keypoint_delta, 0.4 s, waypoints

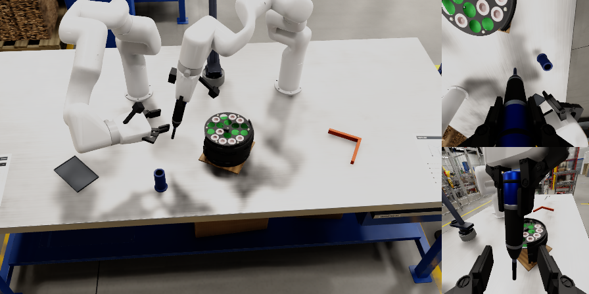R -185 1076 1049, 85 16 50, 48 13 -87, 61. L -110 1020 1082, -21 98 3, -18 -1 -98, 34. Camera 1337, 1 75 66, 100 -2 0

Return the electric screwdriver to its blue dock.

R553508533504502492495500509 L500499500506499534494499466
